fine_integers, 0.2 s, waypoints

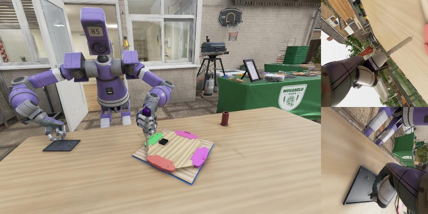R 454 -233 29, 63 29 -72, -68 66 -32, 0, tips 18 39 106, 19 49 107, 6 44 66, -10 42 59. L 747 254 198, 90 42 -10, -42 91 1, 0, tips 35 -63 102, 20 -36 70, 6 -35 69, -9 -32 63. Base. Camera 1214 188 464, -92 17 -36, 19 98 -3
45353,-23270,2895,-10579,21255,-229,0,1750,3937,10607,1948,4949,10716,643,4387,6638,-1003,4176,5897,74694,25353,19766,-3525,16421,3378,0,3538,-6323,10244,1973,-3606,7008,568,-3506,6945,-916,-3200,6344,0,0,0

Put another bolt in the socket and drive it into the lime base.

45331,-23277,2911,-10572,21253,-231,13,1832,4210,10485,2015,4730,10576,636,4391,6697,-999,4106,5898,75201,26476,18494,-3397,16310,3655,0,3434,-6545,10131,2079,-4408,5633,609,-4501,5741,-933,-4302,5347,5,7,0
